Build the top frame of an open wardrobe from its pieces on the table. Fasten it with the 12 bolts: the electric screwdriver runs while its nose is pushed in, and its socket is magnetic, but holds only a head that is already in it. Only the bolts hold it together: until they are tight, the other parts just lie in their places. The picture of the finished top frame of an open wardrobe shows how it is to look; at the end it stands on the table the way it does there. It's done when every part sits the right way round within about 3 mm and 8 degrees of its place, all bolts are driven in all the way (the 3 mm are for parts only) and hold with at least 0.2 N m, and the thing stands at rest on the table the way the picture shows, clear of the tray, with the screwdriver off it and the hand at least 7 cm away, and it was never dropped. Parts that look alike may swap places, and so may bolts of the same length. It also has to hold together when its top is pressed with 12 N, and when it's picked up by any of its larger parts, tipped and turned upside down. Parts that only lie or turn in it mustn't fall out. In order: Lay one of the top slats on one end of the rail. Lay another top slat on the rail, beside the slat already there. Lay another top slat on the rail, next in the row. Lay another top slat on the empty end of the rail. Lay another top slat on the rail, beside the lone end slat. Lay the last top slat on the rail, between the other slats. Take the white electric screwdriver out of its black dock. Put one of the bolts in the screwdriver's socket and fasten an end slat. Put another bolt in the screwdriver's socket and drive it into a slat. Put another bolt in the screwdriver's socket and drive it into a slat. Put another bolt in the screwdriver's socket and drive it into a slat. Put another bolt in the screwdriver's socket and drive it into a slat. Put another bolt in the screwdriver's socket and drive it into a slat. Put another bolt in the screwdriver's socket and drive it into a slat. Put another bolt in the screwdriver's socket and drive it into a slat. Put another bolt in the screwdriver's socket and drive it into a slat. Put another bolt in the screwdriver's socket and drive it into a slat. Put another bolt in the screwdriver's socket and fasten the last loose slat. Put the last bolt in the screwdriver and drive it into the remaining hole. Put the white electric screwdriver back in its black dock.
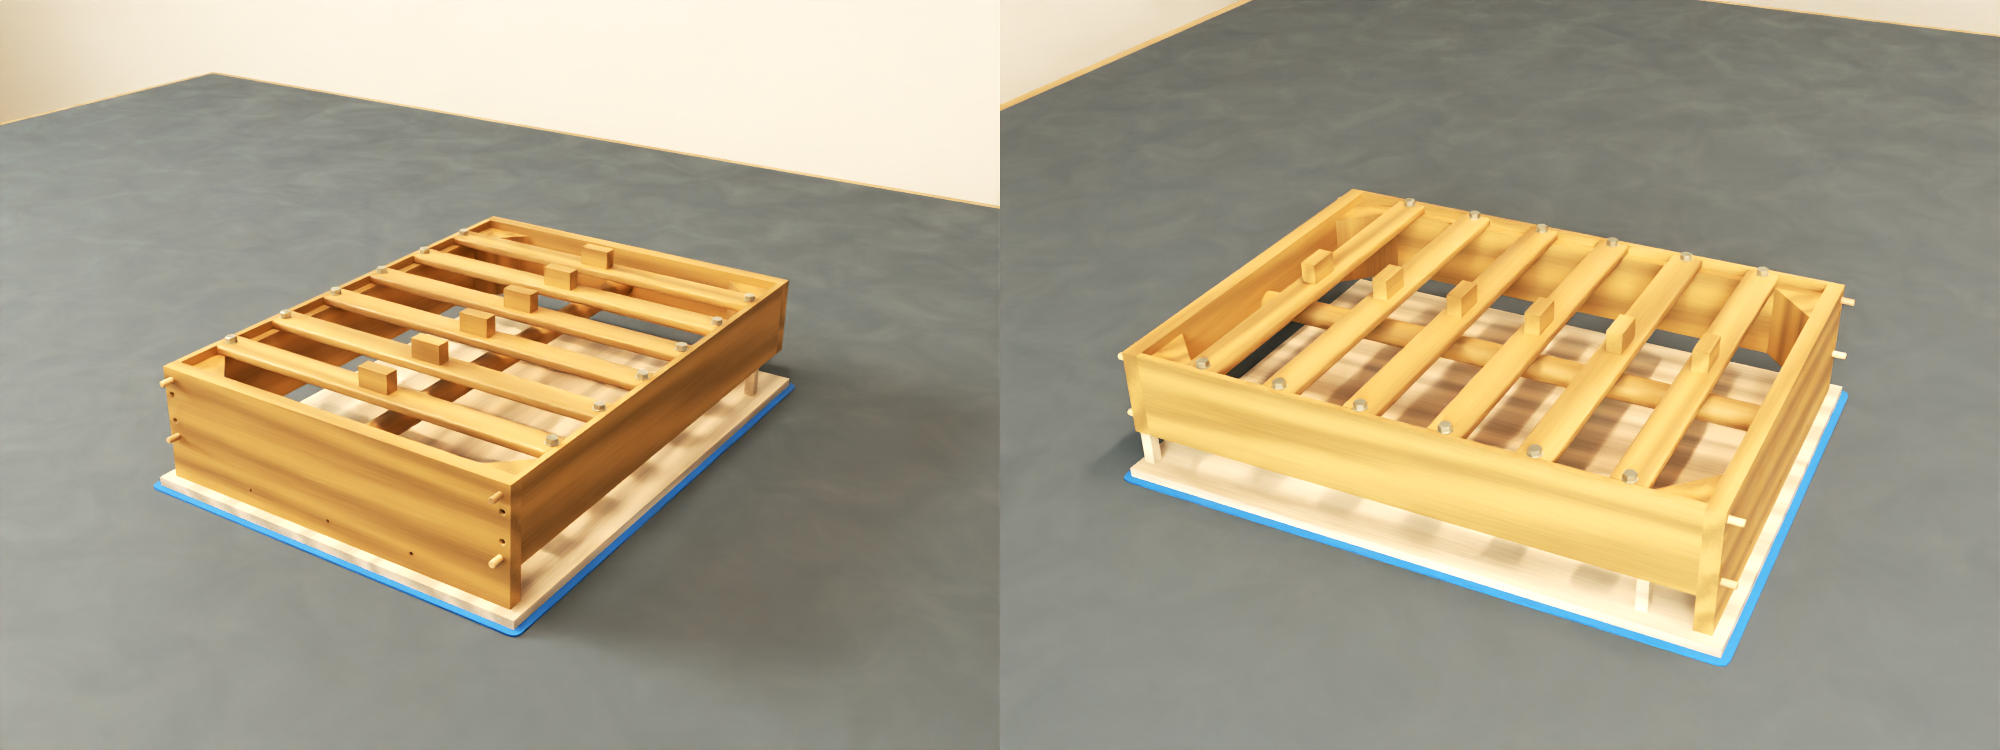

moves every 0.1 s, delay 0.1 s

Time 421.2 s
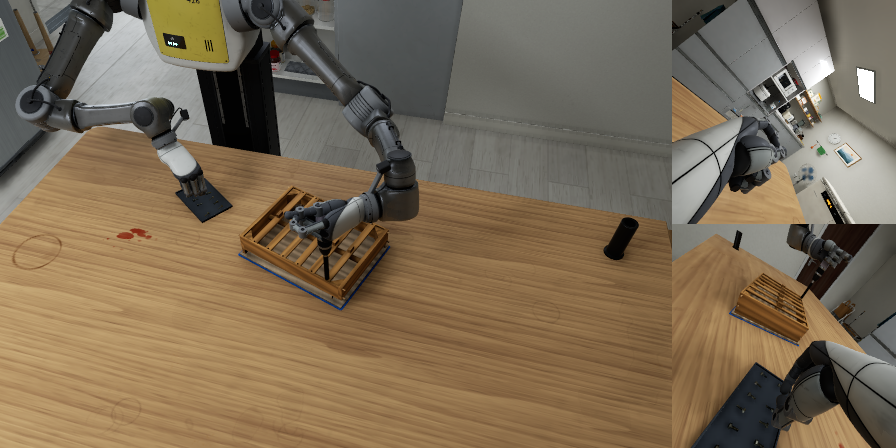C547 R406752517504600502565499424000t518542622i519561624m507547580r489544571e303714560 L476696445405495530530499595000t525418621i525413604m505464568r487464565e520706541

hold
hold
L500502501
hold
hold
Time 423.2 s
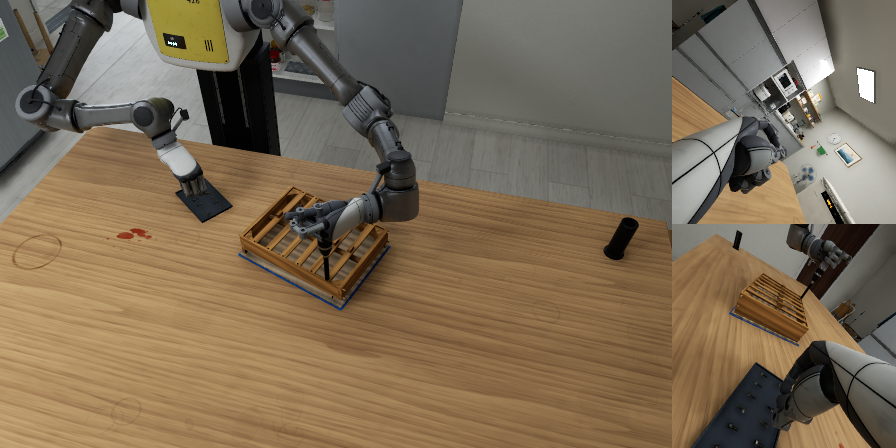C547 R406752517504600502565499424000t518542622i519561624m507547580r489544571e303714560 L476696445405495530530499595000t525418621i525413604m505464568r488465565e520706541

hold
hold
hold
hold
hold
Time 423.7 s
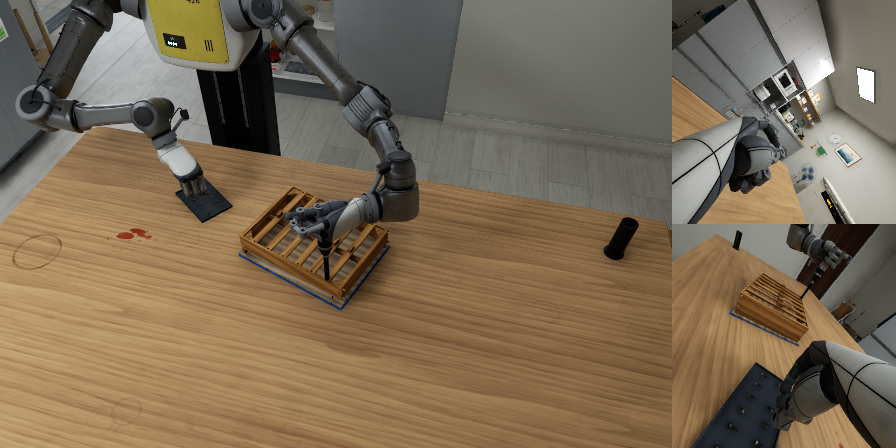C547 R406752517504600502565499424000t518542622i519561624m507547580r489544571e303714560 L476696445405495530530499595000t525418621i525413604m505464568r488465565e520706541

hold
hold
hold
hold
hold
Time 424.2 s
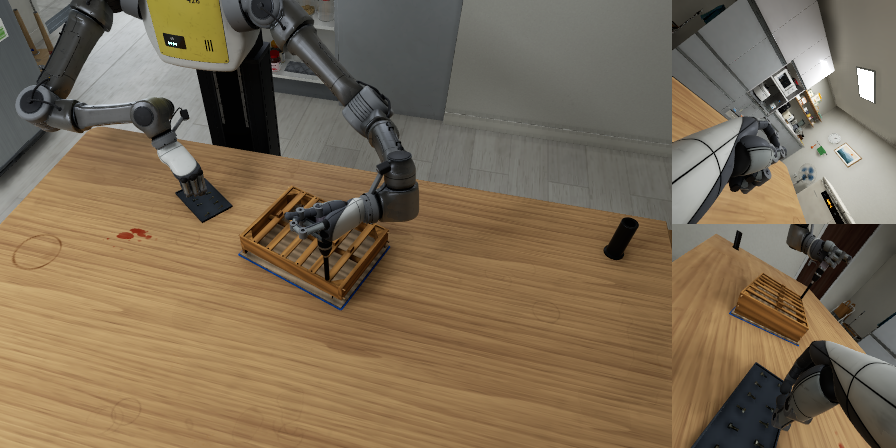C547 R406752517504600502565499424000t518542622i519561624m507547580r489544571e303714560 L476696445405495530530499595000t525418621i525413604m505464568r488465565e520706541

hold
hold
hold
hold
hold
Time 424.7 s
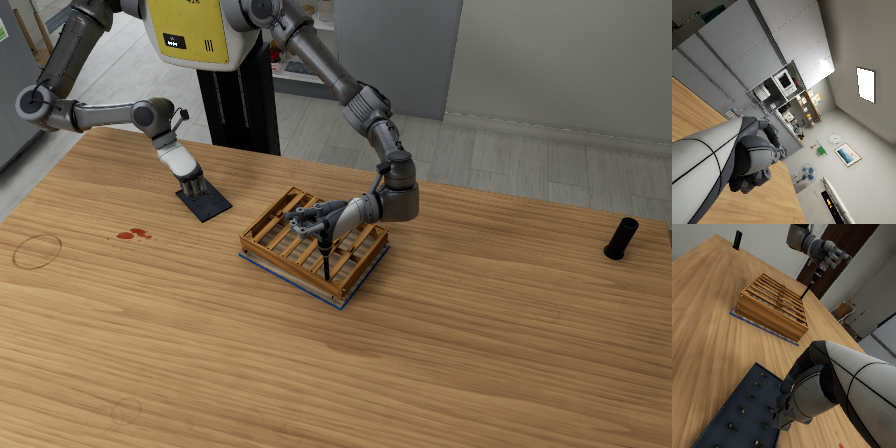C547 R406752517504600502565499424000t518542622i519561624m507547580r489544571e303714560 L476696445405495530530499595000t525418621i525413604m505464568r488465565e520706540

L500499501
L500497502
L501496501
L501497501
L501496501
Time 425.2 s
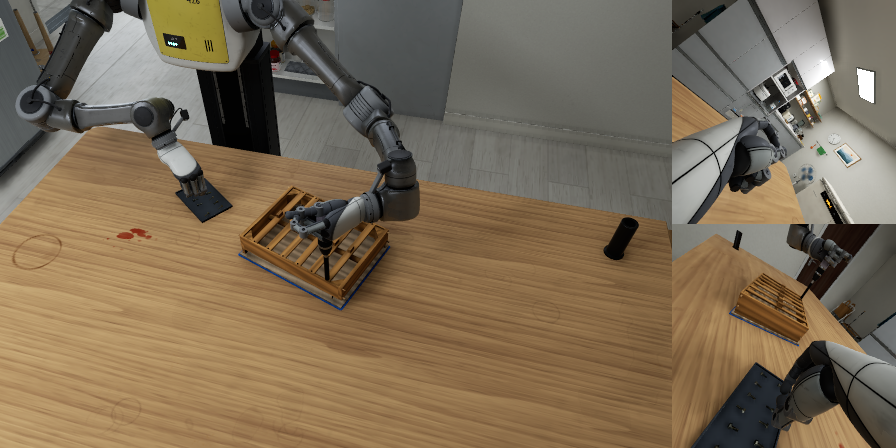C547 R406752517504600502565499424000t518542622i519561624m507547580r489544571e303714560 L477695445405495530530499595000t525418621i525413604m505464568r487465565e520705541

L500495502
L500494502
L499493502
L499493502
L499494502r500498496
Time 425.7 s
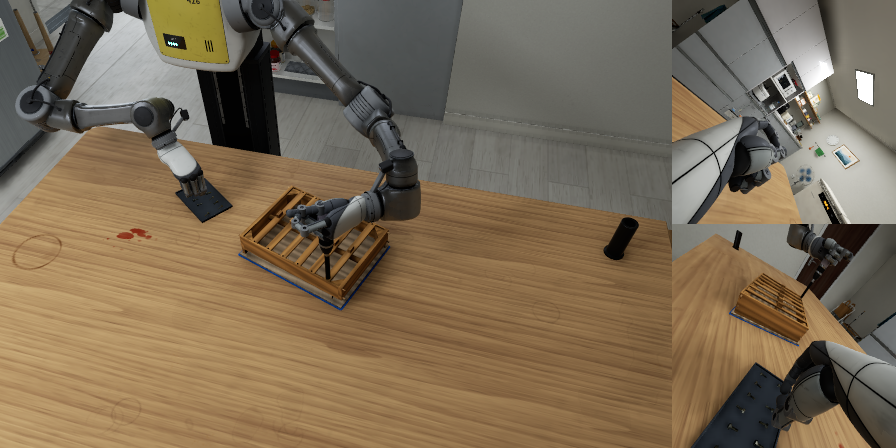C547 R406752517504600502565499424000t518542622i519561624m507547580r489544571e302714560 L477694444405493530530499595000t525418621i525413604m505464568r487465565e520705541

L499495502
hold
hold
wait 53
R499504501500501500500
R500511501500503500500
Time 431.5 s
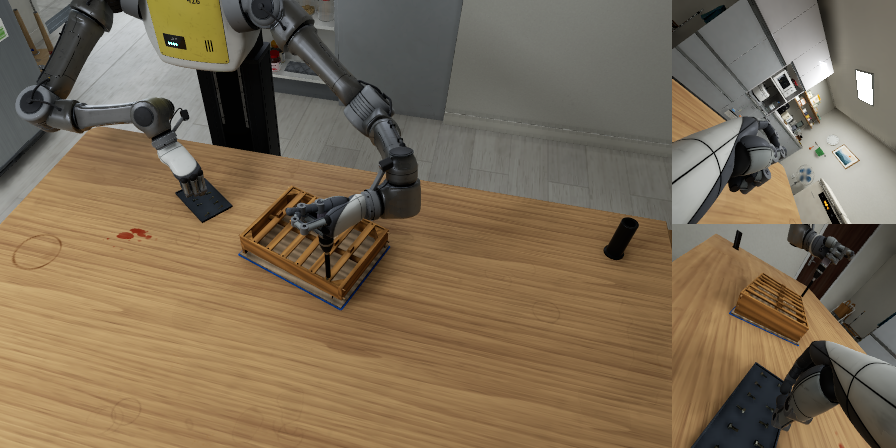C547 R406752517504600502565499424000t518542622i519561624m507547580r489544571e302714560 L477693445405493530530499595000t525418621i525413604m505464568r487465565e520705541

R500516502500505500500
R500519502500505500500e505513507
R500517502499504500500
R501514502
R500510502500501500500
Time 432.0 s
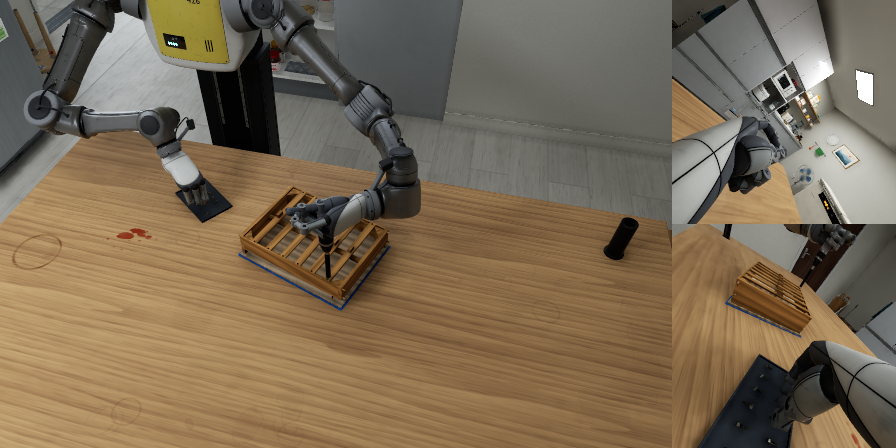C547 R406761517504600502559499419000t518542622i519561624m507547580r489544571e304719563 L477693445405493530530499595000t525418621i525413604m505464568r487465565e520705541

R499508501
R499506501
hold
hold
hold
Ri500500501
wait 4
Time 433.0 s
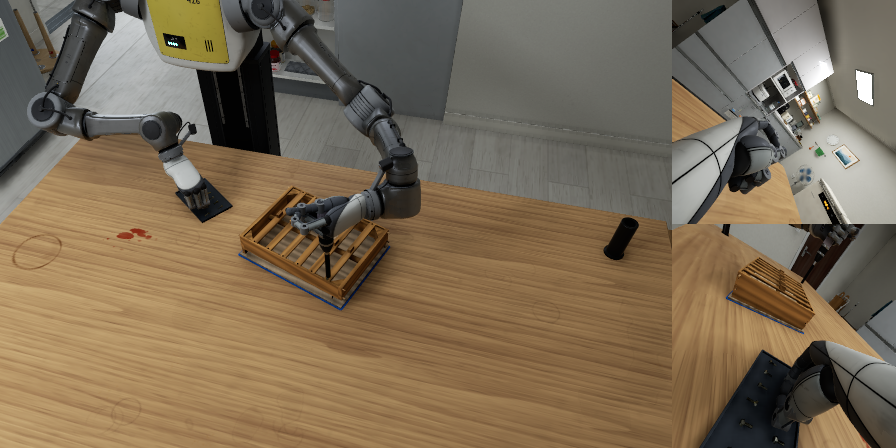C547 R406764517504600502559499419000t518542622i519560624m507547580r489544571e305722565 L477693445405493530530499595000t525418621i525413604m505464568r487465565e520705541

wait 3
Rt500503500i500497500
Rt501504500i501495500
Rt501504500
Rt500502499i500498499r500500499
Rt501506498i501495498m500500497r500500497
Rt501507497i501494497
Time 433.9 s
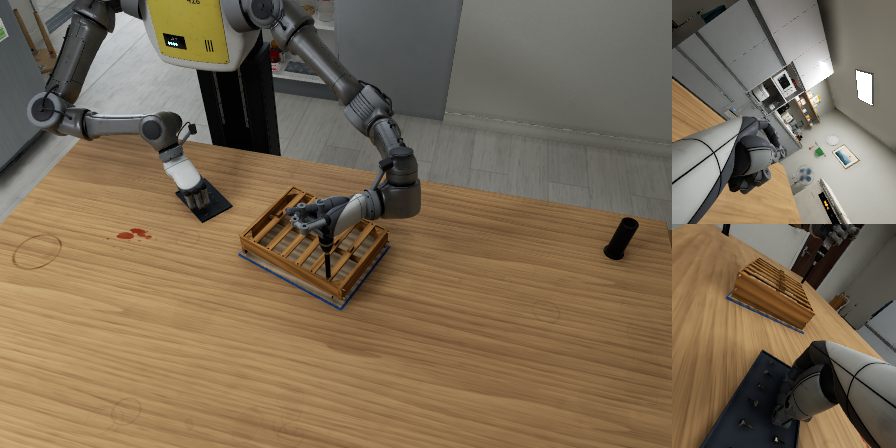C547 R406764517504600502559500419000t519544622i520557623m507547580r489544571e305722565 L477693445405493530530499595000t525418621i525413604m505464568r487465565e520705541

Rt501507498m500500496r500500497
Rm500500497r500500497e504508505
Rm500500497r500500497
Rm500500497r500500497
Rt501506497m500500497r500501497
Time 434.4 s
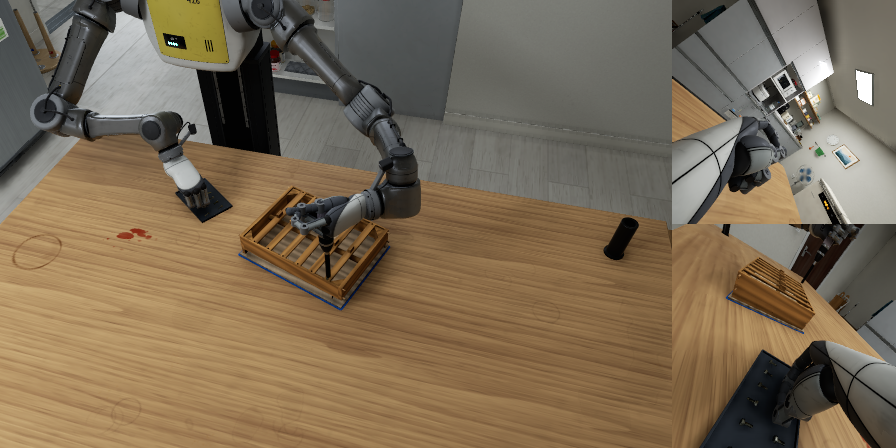C547 R406764517504600502559500419000t519545623i520557623m507547574r489544566e306724566 L477693445405493530530499595000t525418621i525413604m505464568r487465565e520705541

Rt501506497m500500497r500501497
Rt501506497m500500497r500501497
Rt501506497m500500497
Rt501506497m500501498r500501498
Rt501506497m500501498
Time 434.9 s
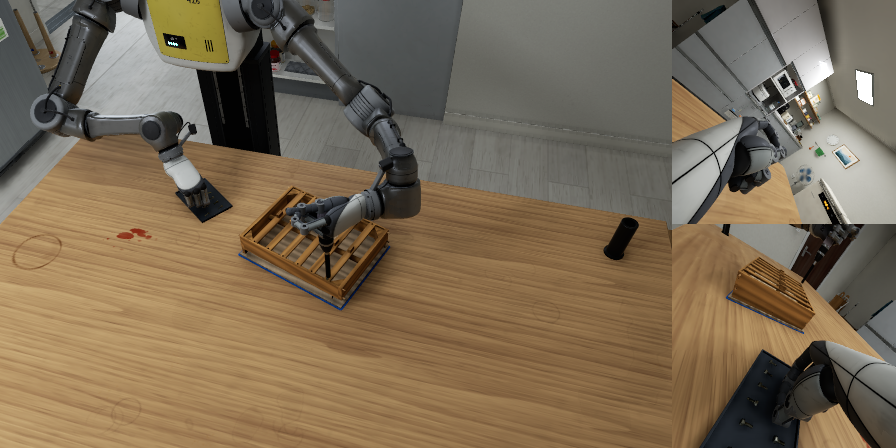C547 R406764517504600502559500419000t519545622i520556623m507547569r489545561e306724566 L477693445405493530530499595000t525418621i525413604m505464568r487465565e520705541

Rm500501499r500501499
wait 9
R499493501 L498492502
R499484501 L496484503e503493499
R500479500496497504500 L486480506500503500500
R501479499490492510500 L474483511500507501500
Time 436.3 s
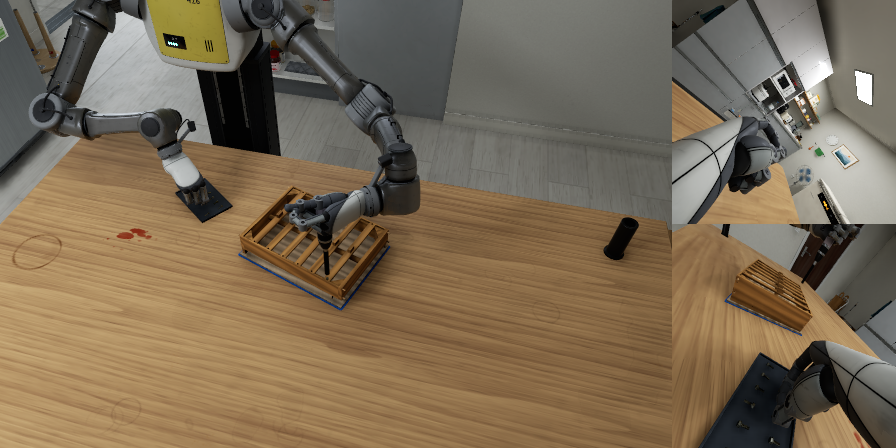C547 R406760517504600502559499419000t519545622i520556623m507548568r489546560e305723565 L476689445405493531531499595000t525418621i525413604m505464568r487465564e521704541

R502481498486489515500 L462485515501510502500
R503482498484487517500 L456486518501512503500
R503483499482486517500 L454486522501513503500e488505492
R501484498481486516500 L454486525500514502500
R501484498481486515500 L455485527500514502500
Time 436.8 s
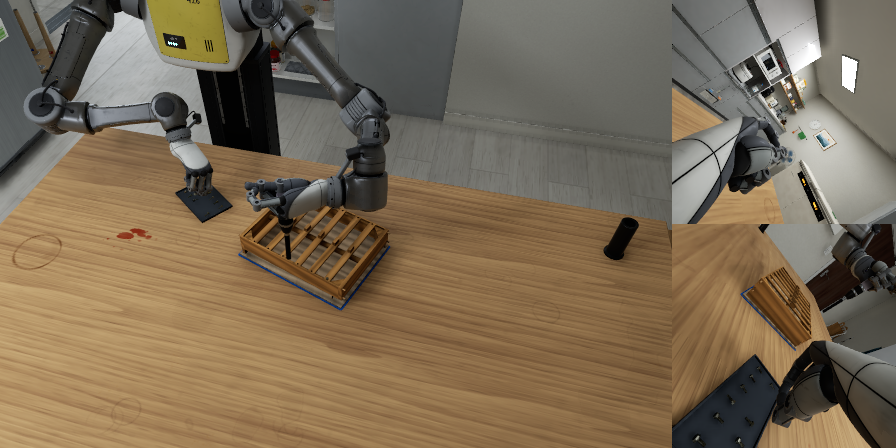C547 R406751514480594473575497434000t519545622i520556623m507548568r489546560e309713556 L456682454413488548549499587000t525418621i525413604m505464568r487465564e518706539

R501485499480486514500e506481486 L456485529500514502500
R501485499479487513500 L457485530500514501500e489503491
R500486498479487512500 L459484531500514500500
R500486498478486511500 L460484533500514500500
R499486498478486510500 L461485536500514501500
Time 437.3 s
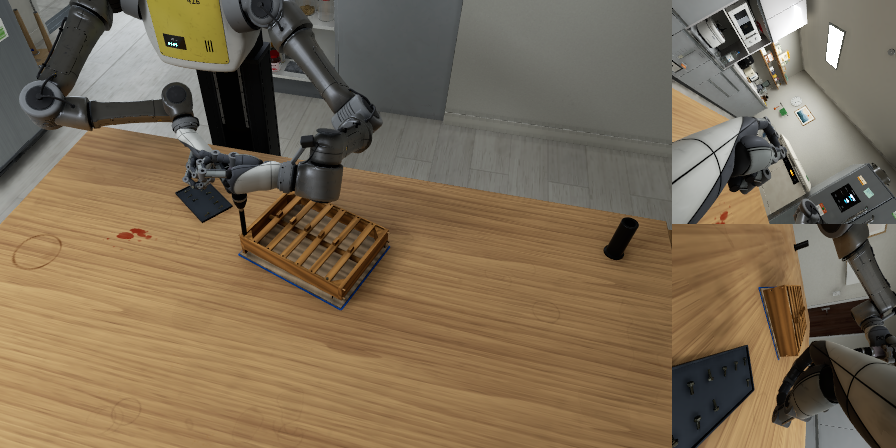C547 R407743511471571436589496455000t519545622i520556623m507548568r489546560e312704550 L435675469428485568569500572000t525418621i525413604m505464568r487465564e513708536

R498486498477486509500e493488497 L464484538499514500500
R498486497476486507500 L466484540499514500500
R498487497476486506500e488490501 L468485542499514499500e490500493
R498487497477487505500 L469486543498514499500
R498483498482490504500 L471486545498514499500
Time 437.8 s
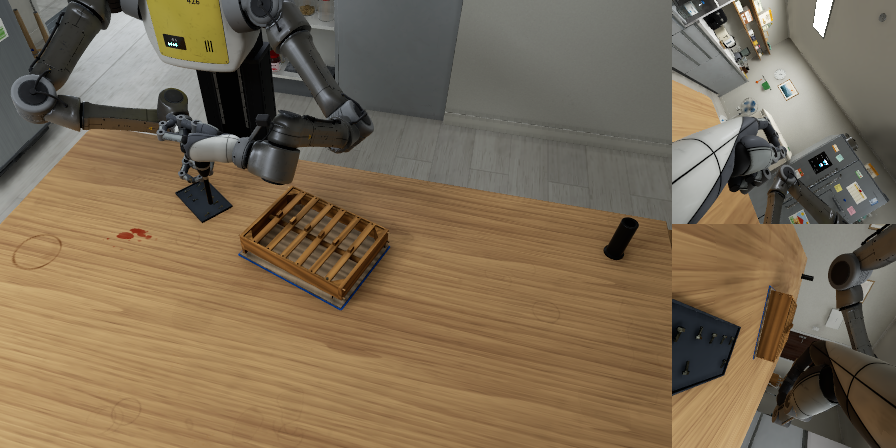C547 R407734509483534408598496480000t519545622i520556623m507548568r489546560e308699549 L418668490448485584585500553000t525418621i525413604m505464567r487465564e507710533

R498480499490494502500e493485497 L474487546498514499500
R499477499 L477488547497514498500e490498492
R500478500 L479489548497514498500
R500484500 L482490546497514498500i500507499
R499492501 L485494541497512498500
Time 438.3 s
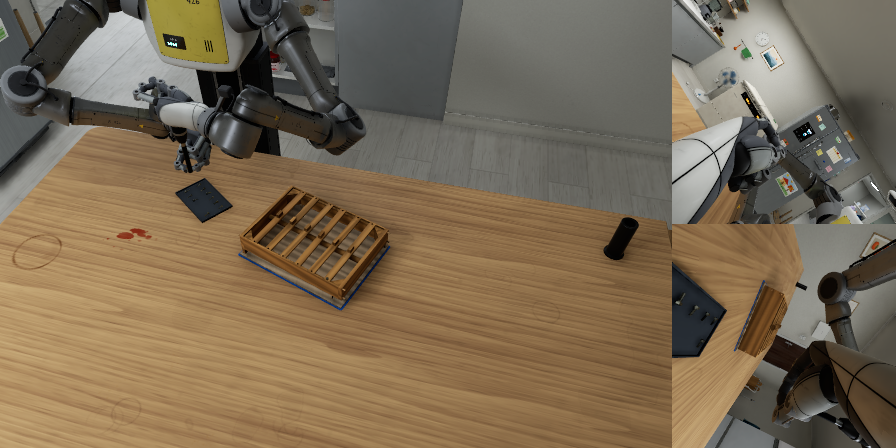C547 R407724508489522403599497488000t519545622i520556623m507548568r489546560e304692548 L407663514470489595595500530000t525418621i525413604m505464567r487465564e502710529

R499498501499500500500 L490500529497508499500
L494507517498504499500
L497508508
hold
L499500502
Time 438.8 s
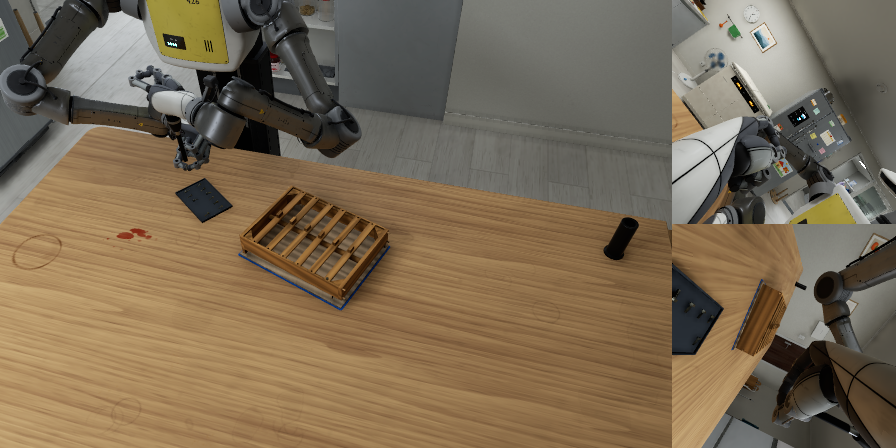C547 R407723507489521403599497488000t519545622i520556623m507548568r489546560e304691547 L404665524480491598598499520000t525418621i526414604m505464567r487465564e499712529

hold
L499499501499500500500
hold
hold
hold
L500499502499500500500
hold
hold
L499498502
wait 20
R500497501500504500500
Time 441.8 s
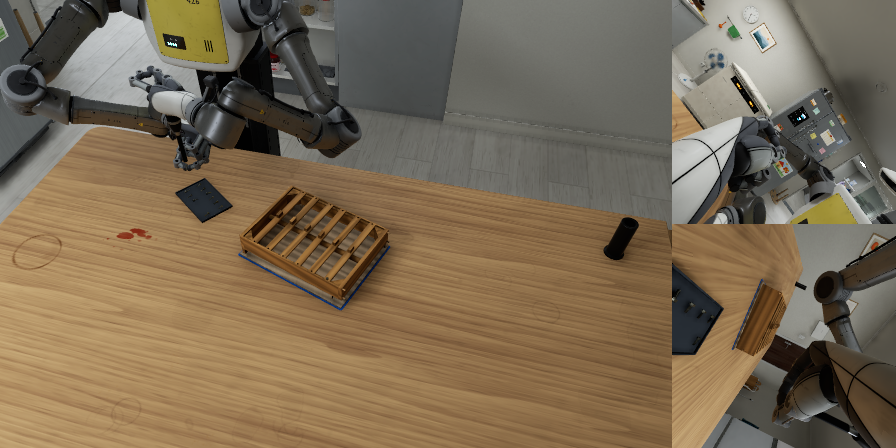C547 R407723507489521403599497488000t519545622i520556623m507548568r489546560e304691547 L404665524480492598598499520000t525418621i526414604m505464567r487465564e499712529

R501496502501508499500
R502495503501511499500
R502494503500511499500
R501493502500508500500t501507497
R500495502t501507497
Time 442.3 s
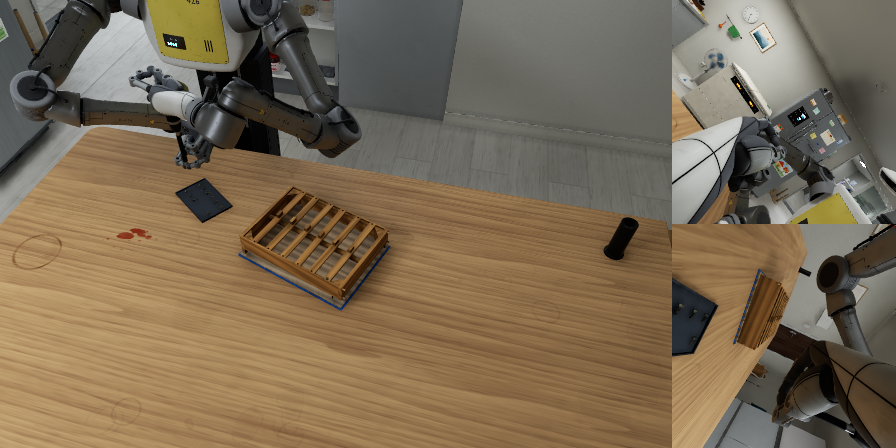C547 R407722508477522405597496475000t519545622i520556623m507548568r489546560e311695546 L404665524480492598598499520000t525418621i526414604m505464567r487465564e499712529

R499496502
hold
R500497501
R500497500e500495498
R500496501
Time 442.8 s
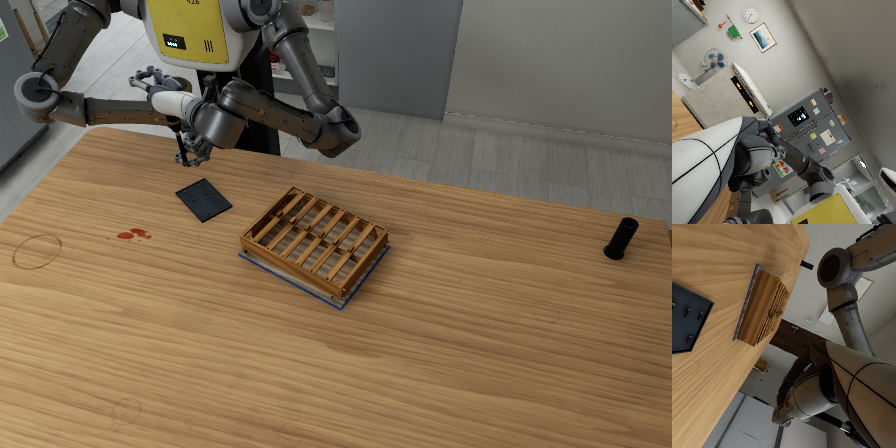C547 R407720508474522406596496472000t519545622i520556623m507548568r489546560e312696546 L404665524480492598598499520000t525418621i526414604m505464567r487465564e499712529

hold
R500497501
hold
R499499501
R499501502i500495498
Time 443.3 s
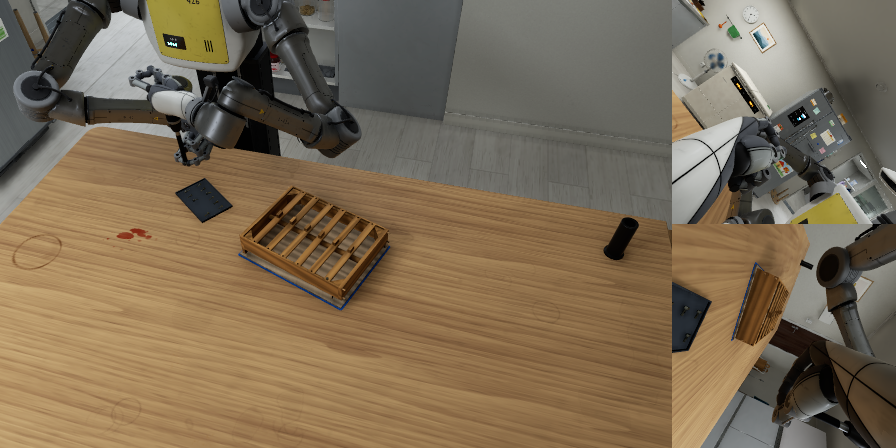C547 R407719508474522406596496472000t519545622i520556623m507548568r489546560e313694545 L404664524480492598598499520000t525418621i526414604m505464567r487465564e499712529

R499502502t501507497
R499503502t501507497
R499505502t501507497 Lm501496494
R499506502t501507497
R499507501
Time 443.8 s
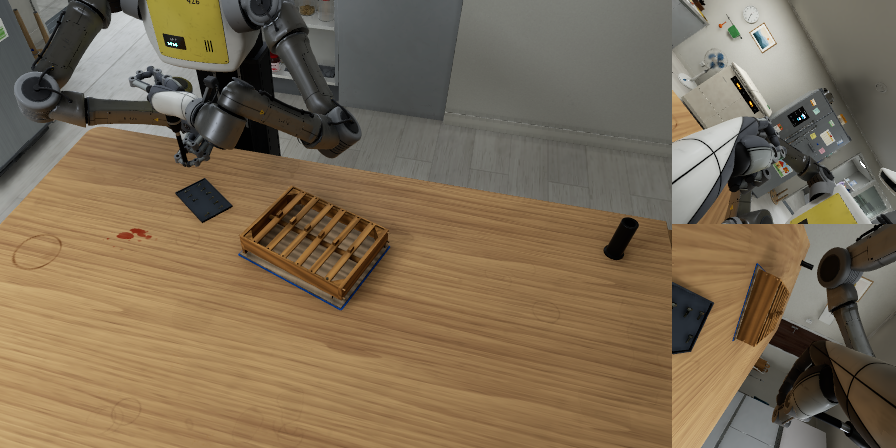C547 R407721508474522406596496472000t519545622i520556623m507548568r489546560e313696546 L404665524480491598598499520000t525418621i526414604m505464567r487465564e499712529

R500508501t500505499i501495498m500500501r500500501 Lm500496494
R500506501t500505498i501495497
Rt500505498m500501500
R499500502t500504498i501495498m500500501 Lr500498496
Rt500505498i501494497
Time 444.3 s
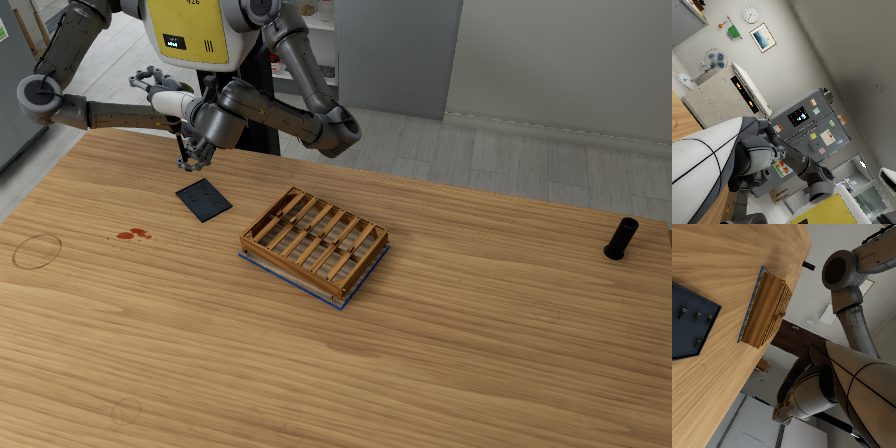C547 R407724508474522406596496472000t519547622i520556623m507548568r489546561e313698547 L404665524480492598598499520000t525418621i526414604m505465567r487465564e499712529

Rm499500500
Rt500505498m500500499
Rt500505498
Rt500505498
Rt500505498
Rt500505498m500500501
Rt500505498
Rt500505498
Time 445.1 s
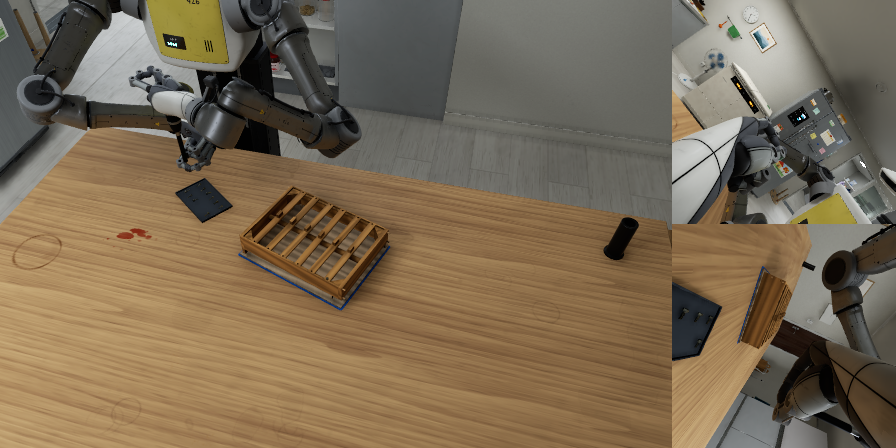C547 R407724508474522406596496472000t519547622i520555623m507548569r489546561e313698547 L404665524480492598598499520000t525418621i526414604m505465566r487465563e499712529

Rt500505498
Rt500505498
Rt500505498
Rt500505498
Rt500505498
Rt500505498
Rt500505498
Rt500505498
Rt500505498
Rt500505498
Rt500505498
Rt500505498
Rt500505498
Rt500505498
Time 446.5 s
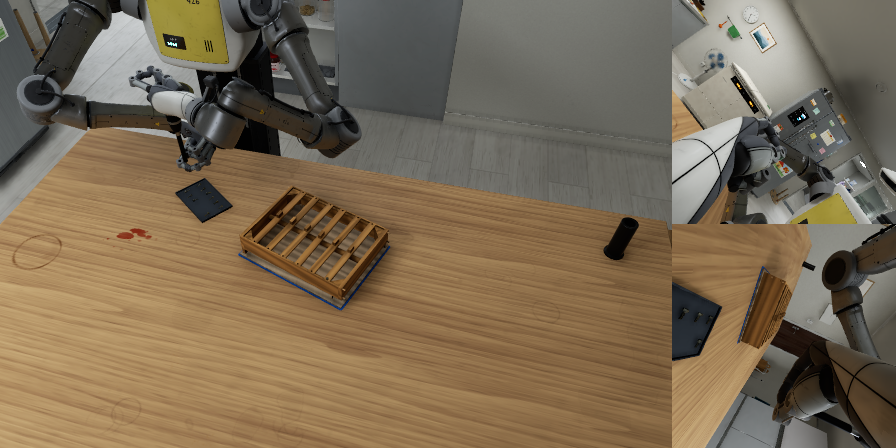C547 R407724508474522406596496472000t519547622i520555623m507548569r489546561e313698547 L404665524480492598598499520000t525418621i526414604m505465566r487465563e499712529

Rt500505498
Rt500505498
Rt500505498
Rt500505498
Rt500505498
Rt500505498
Rt500505498
Rt500505498
Rt500505498
Rt500505498
Rt500505498
Rt500505498
Rt500505498
Rt500505498
Rt500505498
Rt500505498
Rt500505498
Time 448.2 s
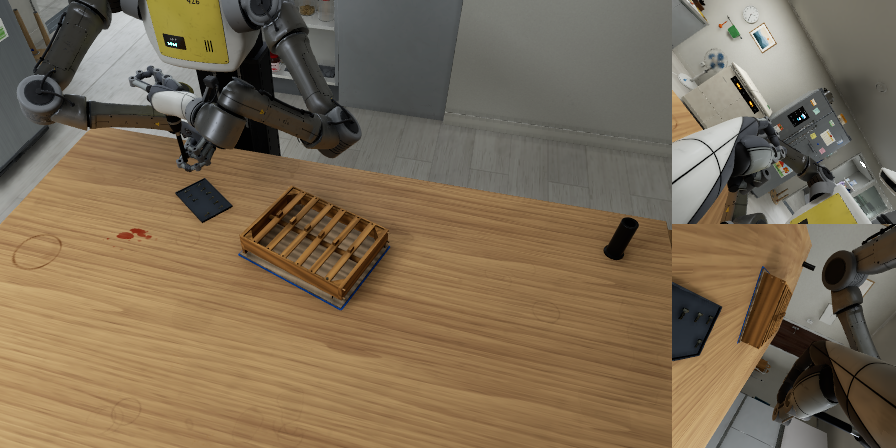C547 R407724508474522406596496472000t519547622i520555623m507548569r489546561e313698547 L404665524480492598598499520000t525418621i526414604m505465566r487465563e499712529

Rt500505498
Rt500505498
Rt500505498
Rt500505498
Rt500505498
Rt500505498
Rt500505498
Rt500505498
Rt500505498
Rt500505498
Rt500505498
Rt500505498
Rt500505498
